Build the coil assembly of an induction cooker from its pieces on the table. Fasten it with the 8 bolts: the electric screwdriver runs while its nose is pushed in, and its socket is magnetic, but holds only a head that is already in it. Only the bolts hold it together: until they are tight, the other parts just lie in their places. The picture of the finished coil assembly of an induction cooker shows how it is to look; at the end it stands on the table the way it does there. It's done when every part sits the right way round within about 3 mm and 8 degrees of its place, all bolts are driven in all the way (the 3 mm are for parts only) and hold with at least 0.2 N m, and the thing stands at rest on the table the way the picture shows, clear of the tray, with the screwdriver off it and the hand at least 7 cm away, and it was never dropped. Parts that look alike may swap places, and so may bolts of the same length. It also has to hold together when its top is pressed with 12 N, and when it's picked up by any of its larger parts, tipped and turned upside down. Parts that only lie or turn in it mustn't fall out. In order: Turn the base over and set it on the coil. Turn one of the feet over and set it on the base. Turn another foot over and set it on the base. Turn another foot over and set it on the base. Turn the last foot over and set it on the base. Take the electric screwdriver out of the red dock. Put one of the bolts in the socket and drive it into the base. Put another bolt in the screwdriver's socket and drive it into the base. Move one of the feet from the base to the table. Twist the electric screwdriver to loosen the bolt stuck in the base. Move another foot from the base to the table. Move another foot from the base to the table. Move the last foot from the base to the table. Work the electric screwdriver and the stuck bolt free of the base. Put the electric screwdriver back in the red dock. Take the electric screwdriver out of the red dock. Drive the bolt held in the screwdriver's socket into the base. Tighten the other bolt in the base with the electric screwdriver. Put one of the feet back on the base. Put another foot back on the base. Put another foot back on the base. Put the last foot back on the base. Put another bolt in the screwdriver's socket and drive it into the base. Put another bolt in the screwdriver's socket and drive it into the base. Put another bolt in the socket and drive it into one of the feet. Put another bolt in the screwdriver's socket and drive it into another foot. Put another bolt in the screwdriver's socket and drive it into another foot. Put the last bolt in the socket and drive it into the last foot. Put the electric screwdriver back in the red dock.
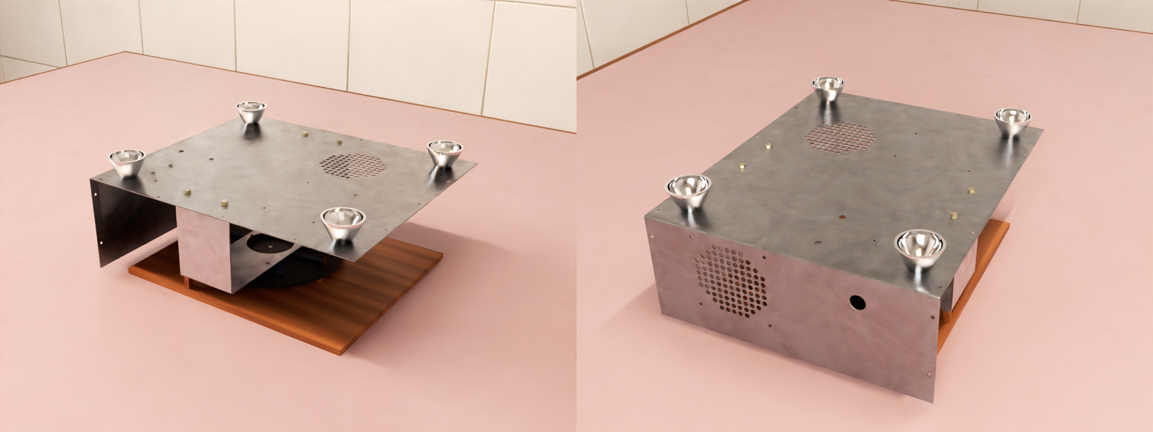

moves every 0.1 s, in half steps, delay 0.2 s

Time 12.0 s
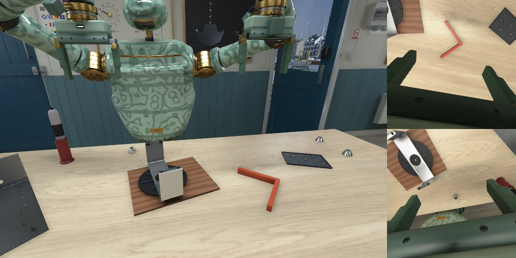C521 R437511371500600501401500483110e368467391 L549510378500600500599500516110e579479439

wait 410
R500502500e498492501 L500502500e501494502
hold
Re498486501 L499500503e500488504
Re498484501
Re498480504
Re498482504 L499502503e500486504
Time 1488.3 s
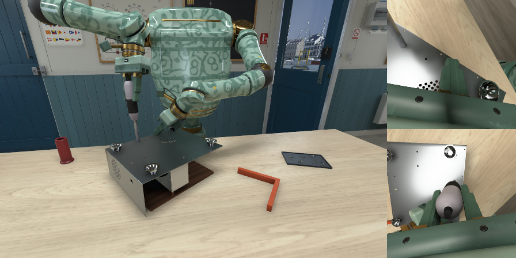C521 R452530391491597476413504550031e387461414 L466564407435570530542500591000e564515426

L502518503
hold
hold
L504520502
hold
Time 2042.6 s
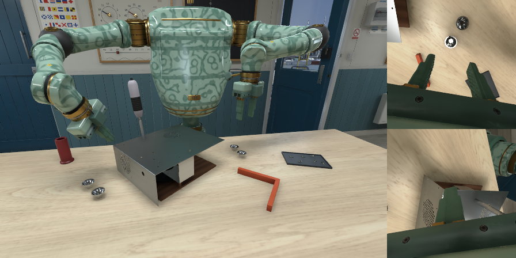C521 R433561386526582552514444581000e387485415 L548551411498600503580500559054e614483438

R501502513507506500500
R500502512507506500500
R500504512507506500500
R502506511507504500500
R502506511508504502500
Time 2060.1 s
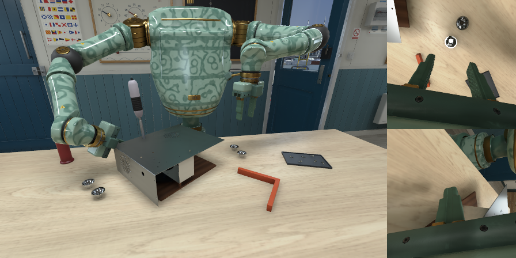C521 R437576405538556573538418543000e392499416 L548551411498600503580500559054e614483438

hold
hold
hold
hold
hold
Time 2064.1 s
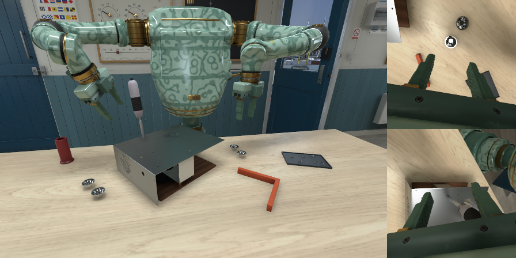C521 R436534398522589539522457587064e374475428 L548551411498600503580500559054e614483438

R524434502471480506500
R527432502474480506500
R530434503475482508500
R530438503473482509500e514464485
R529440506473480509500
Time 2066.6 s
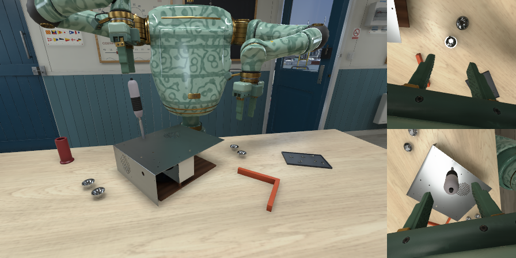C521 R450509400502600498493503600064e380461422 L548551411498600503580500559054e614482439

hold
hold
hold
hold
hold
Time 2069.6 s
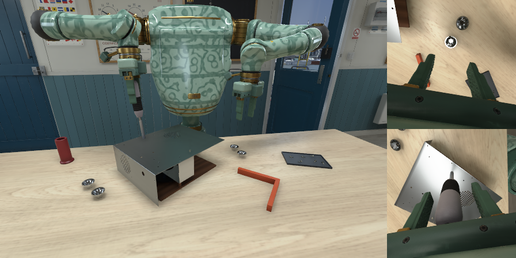C521 R453532399503600497492503600064e382472419 L548551411498600503580500559054e614482439

hold
hold
hold
hold
hold
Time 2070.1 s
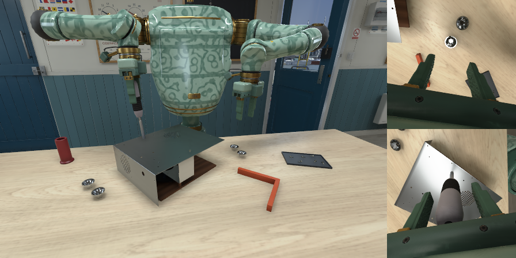C521 R453532399503600497492503600064e382472419 L548551411498600503580500559054e614482439

hold
R498500501
R497498499
hold
R499498498
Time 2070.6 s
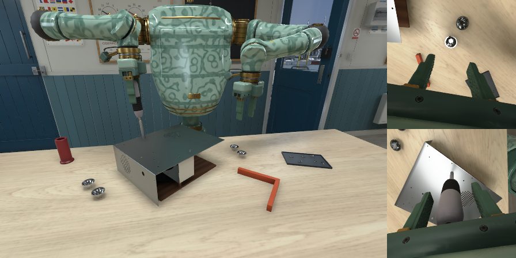C521 R453532399503600497492503600064e381472419 L548551411498600503580500559054e614482439

R499498498500500500491
hold
hold
R499500503500500500491
hold
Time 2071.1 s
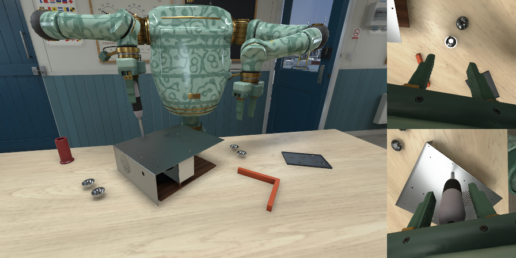C521 R452532399503600498492503600055e381472419 L548551411498600503580500559054e614482439

R501500502500500500491
hold
R500500500500500500491
hold
R498498501500500500491
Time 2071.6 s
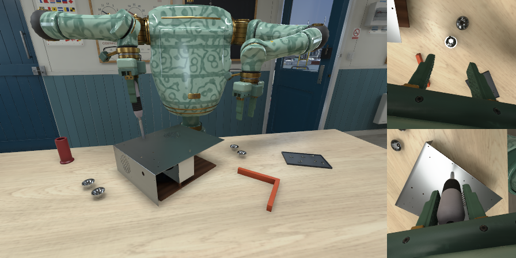C521 R453532399503600498492502600031e381472419 L548551411498600503580500559054e614482439

hold
hold
hold
hold
R500500500
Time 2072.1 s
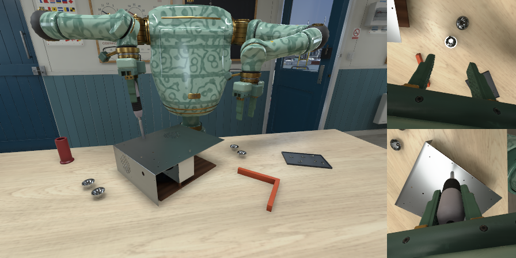C521 R453532399504600498492503600031e381472420 L548551411498600503580500559054e614482439

R500498500
R498500501
R498498501e500516500
hold
hold
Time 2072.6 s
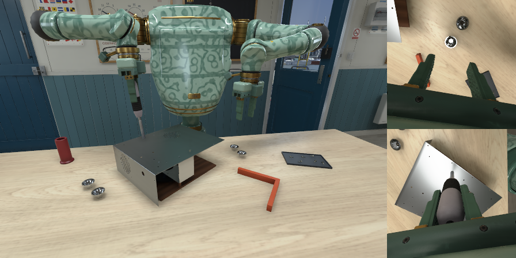C521 R452532399504600498492503600031e381473420 L548551411498600503581500559054e614482439

hold
hold
hold
R498500501
R498498501
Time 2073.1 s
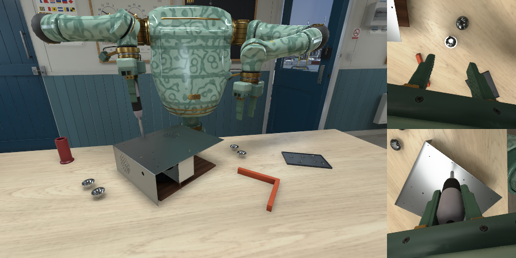C521 R453532399504600498492502600031e381474420 L548551411498600503580500559054e614482439

hold
hold
hold
hold
R500500500
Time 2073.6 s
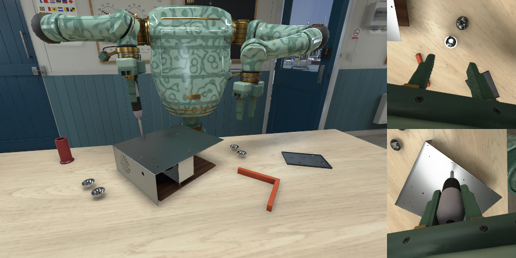C521 R452532399503600498492502600030e381474419 L548551411498600503580500559054e614482439

hold
hold
hold
hold
hold
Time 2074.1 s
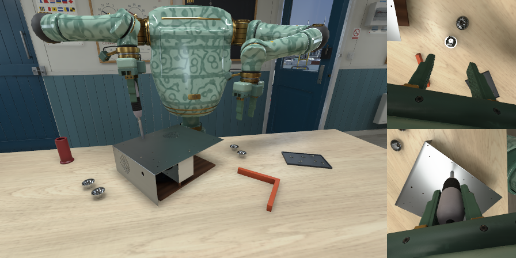C521 R452532399503600498492502600031e381474420 L548551411498600503581500559054e614482439

R500500500499500503490
hold
hold
hold
R498500501
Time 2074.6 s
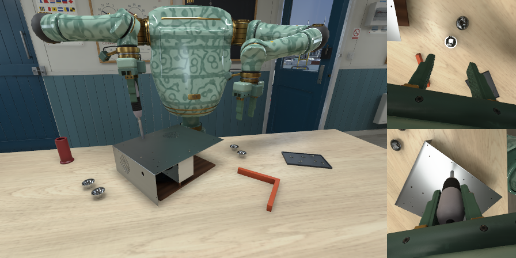C521 R453532399503600498492502600031e381474419 L548551411498600503580500559054e614482439

hold
hold
R500500500500500500500
hold
R498502501
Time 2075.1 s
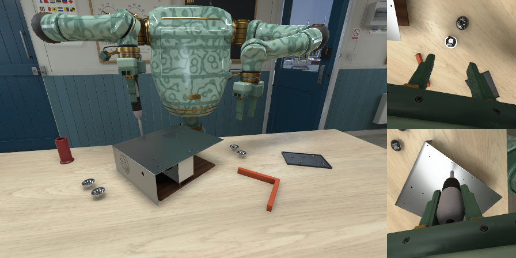C521 R453532399503600498492502600031e381474419 L548551411498600503580500559054e614482439

R498500501
R498502501
R500500500
hold
R500502500
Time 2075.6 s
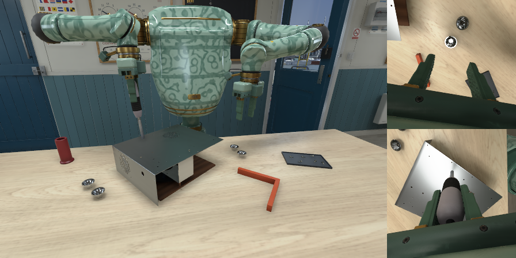C521 R452532399503600498492502600031e381474419 L548551411498600503580500559054e614482439

R498500501
hold
hold
hold
R500500500
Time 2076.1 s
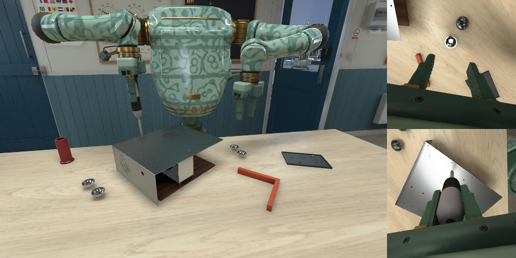C521 R452531399503600498492502600031e381474419 L548551411498600503580500559054e614482439

R501500502
hold
hold
R500500500
hold
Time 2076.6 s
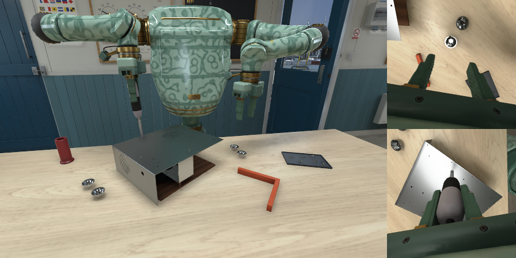C521 R453531399503600498492502600031e381474419 L548551411498600503580500559054e614482439

hold
hold
hold
hold
hold
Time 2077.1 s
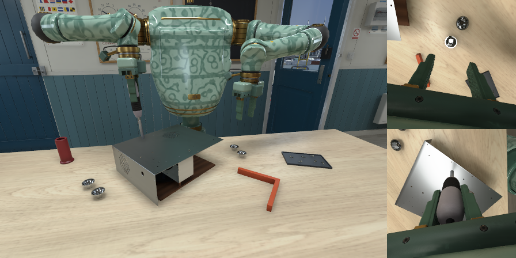C521 R453531399503600498492502600031e381474419 L548551411498600503580500559054e614482439

hold
hold
hold
hold
hold
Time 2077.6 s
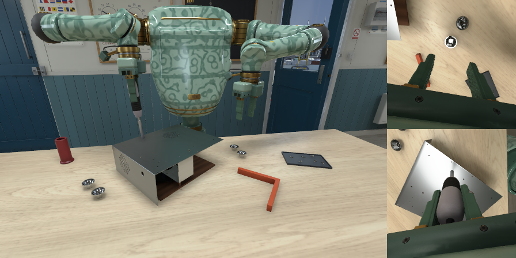C521 R453531399503600498492502600031e381474419 L548551411498600503580500559054e614482439

hold
R500500500500494500500
R500500500500486500500
R499500498500482500500
R499500498500482500500
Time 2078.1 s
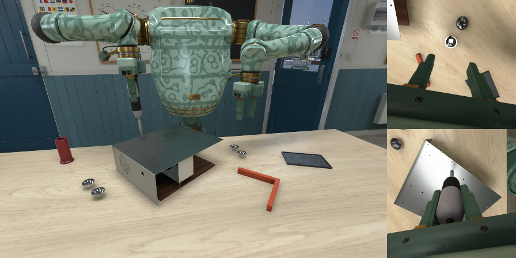C521 R453531399503600498487502599031e381473419 L548551411498600503580500559054e614482439

R499500498498488501500
R499502498
R499500498
hold
R500500500
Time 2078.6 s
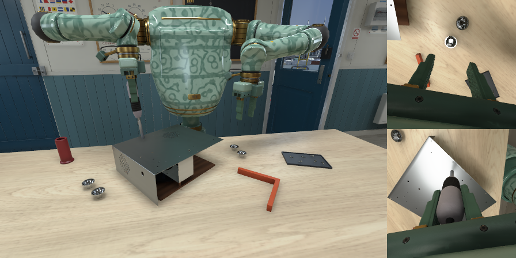C521 R453531398503600499478502598031e381473419 L548551411498600503580500559054e614482439

hold
hold
hold
hold
hold
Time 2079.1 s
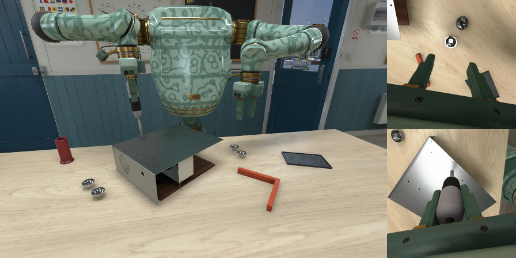C521 R453531399503600498478502598031e381473419 L548551411498600503580500559054e614482439

hold
R500500500500498500500
R499500498500492500500
R499500498499486498490
R499500498500482500490
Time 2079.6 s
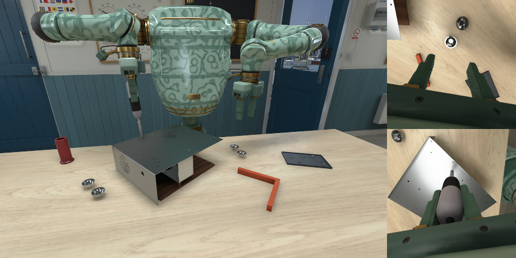C521 R453531398503600498475502597031e381473419 L548551411498600503580500559054e614482439

R501500497500482500490
R501500497500490500490
R500500500498498501490
R500500500498500501490
R500500500498500501490
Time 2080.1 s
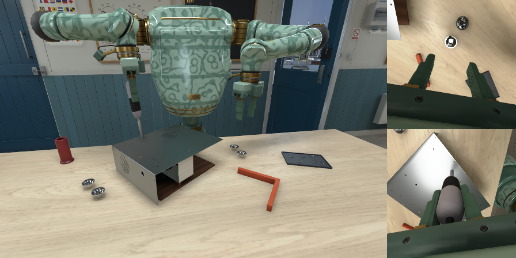C521 R453531398503600499465502594031e381473419 L548551411498600503580500559054e614482439

R499500498498500501490
hold
hold
R500502500
hold
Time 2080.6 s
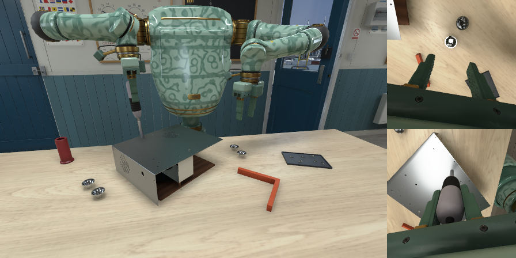C521 R453531398504600500465502594031e381473419 L548551411498600503580500559054e614482439

hold
hold
hold
hold
hold
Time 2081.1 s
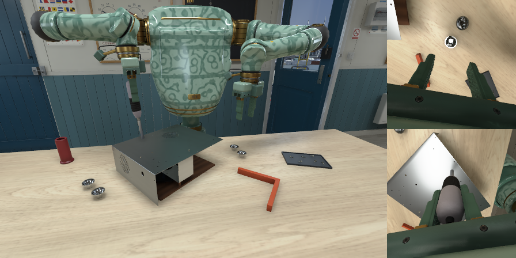C521 R453531398503600499465502594030e381473419 L548551411498600503580500559054e614482439

hold
R499500498
R499500498498496501500
R499502498498488501500
R499502498498484501500
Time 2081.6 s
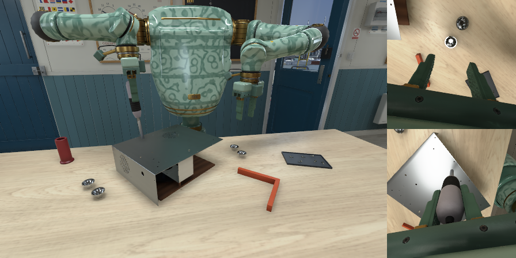C521 R453531398504600499463502593031e381472419 L548551411498600503580500559054e614482439

R499502498498482501500
R499502498499486498500
hold
R500504500
R500502500498500501500
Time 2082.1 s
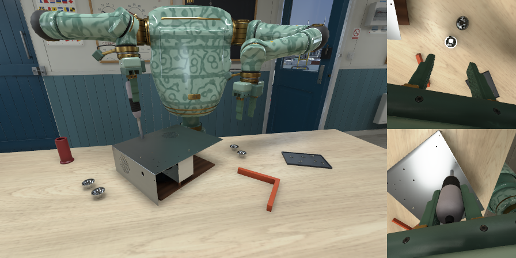C521 R452531398504600500452502588031e381472419 L548551411498600503581500559054e614482439

hold
hold
hold
hold
hold
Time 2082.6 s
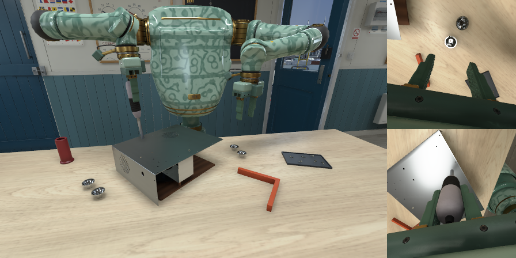C521 R453531398504600500452502588030e381472419 L548551411498600503580500559054e614482439

hold
hold
R499502498498498501500
R499502498498490501500
R501502497498484501500
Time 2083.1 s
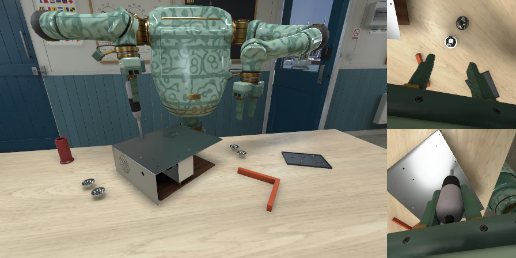C521 R453531398504600500452502587031e381472419 L548551411498600503580500559054e614482439

R500502496498482501500
R500502496497484502500
hold
R501502497497498502500
hold
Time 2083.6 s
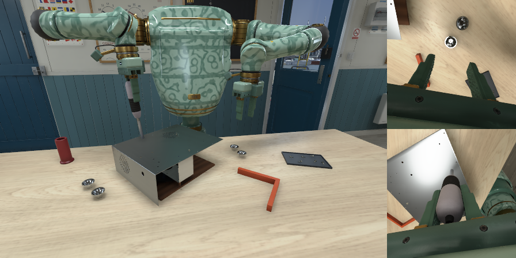C521 R453531398504600501441502581030e382472419 L548551411498600503580500559054e614482439

hold
hold
R499504498
R501504497
hold
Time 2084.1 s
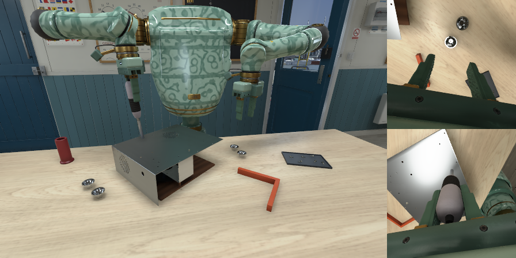C521 R453531397505600501441502580030e381472419 L548551411498600503580500559054e614482439

hold
R498502497499500503500
hold
R498504497498496501500
R498504497498488501500
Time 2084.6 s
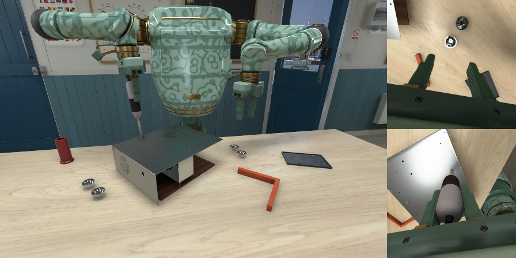C521 R453531398504600500440503580031e382471419 L548551411498600503580500559054e614482439

R500504496500484500500
R500504496500482500500
R500504496500486500500
hold
hold
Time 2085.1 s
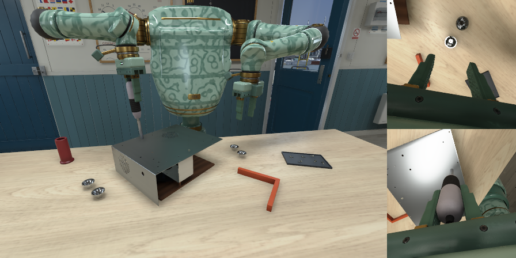C521 R453531398504600500429503571031e382471419 L548551411498600503580500559054e614482439

R500504496
hold
hold
hold
hold
